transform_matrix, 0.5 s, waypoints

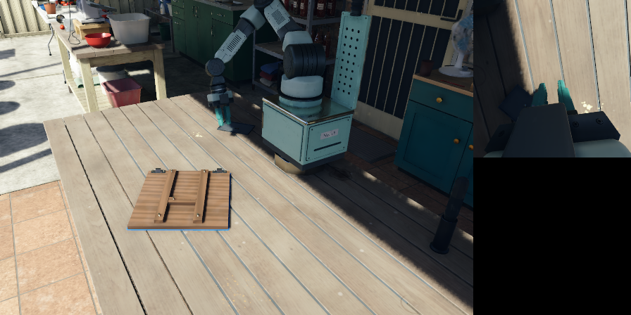R 158 -311 80, 0 35 -94, 100 0 0, 24. Camera 830 963 729, -43 -75 -49, -87 50 0
matrix: -0.003 1.000 -0.001 0.158 0.938 0.003 0.347 -0.311 0.347 0.000 -0.938 0.080; gripper: 0.024

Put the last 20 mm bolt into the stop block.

matrix: -0.140 0.989 -0.055 0.067 0.916 0.151 0.372 -0.351 0.376 0.002 -0.927 0.047
